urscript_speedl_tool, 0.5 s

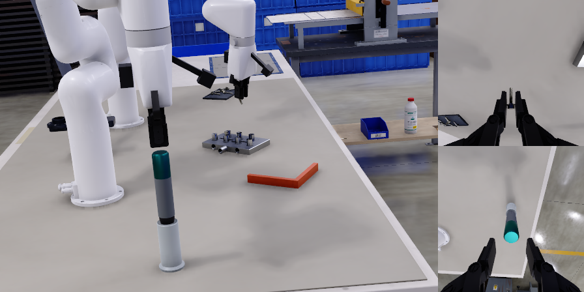R -131 323 1148, 0 100 0, 12 0 -99, 50. L 34 475 2074, -8 99 15, -58 7 -81, 14. Camera 588, -2 30 95, 100 7 0

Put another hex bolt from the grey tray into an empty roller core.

speedl(in_tool([0.000, 0.000, 0.000, 0.00, 0.00, 0.00]), a=5) # right
rq_move(113) # right
speedl(in_tool([0.100, 0.199, -0.026, -0.03, -0.51, 0.17]), a=5) # left
rq_move(255) # left
